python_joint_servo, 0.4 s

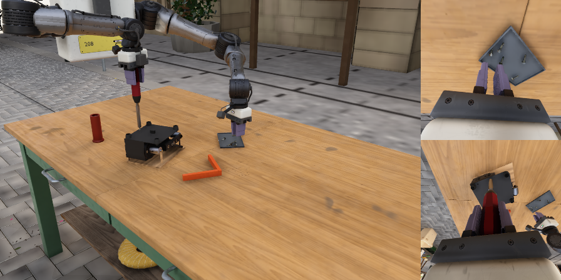R joints 98 21 -100 115 94 -80 71, 410 -19 1047, -1 0 -100, -38 93 1, 30. L joints 63 44 -85 77 74 -72 125, 571 319 820, 0 -1 -100, -100 -1 0, 15. Torso joints 371. Base. Camera 1633 -539 1363, -76 52 -39, 57 82 -2
right.servo_j([1.710, 0.373, -1.750, 2.011, 1.645, -1.394, 1.231])
right.gripper.move(0.030)
left.servo_j([1.101, 0.766, -1.481, 1.346, 1.296, -1.259, 2.183])
left.gripper.move(0.015)
torso.move(0.371)
base.move(0.000, 0.000, 0.000)

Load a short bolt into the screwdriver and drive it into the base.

right.servo_j([1.704, 0.372, -1.753, 2.010, 1.637, -1.391, 1.231])
right.gripper.move(0.000)
left.servo_j([1.101, 0.765, -1.480, 1.345, 1.296, -1.258, 2.183])
